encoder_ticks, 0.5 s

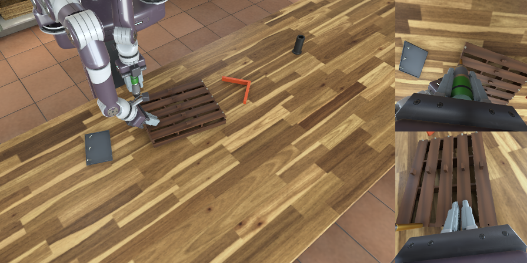R joints -5 75 4 102 96 42 -2, 407 -12 61, 1 67 -74, 100 0 1, 10. L joints -42 38 14 118 -1 10 43, 304 -31 173, 0 0 -100, -2 100 0, 34. Torso joints 799. Base. Camera 1205 -315 1022, -54 34 -77, 52 85 1
1996,2902,2093,3209,3145,2529,2022,10,1569,2484,2204,3386,2042,2166,2543,34,799,0,0,2048

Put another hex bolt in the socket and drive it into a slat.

1993,2906,2093,3205,3145,2528,2024,10,1571,2487,2205,3386,2057,2159,2517,0,798,0,0,2048
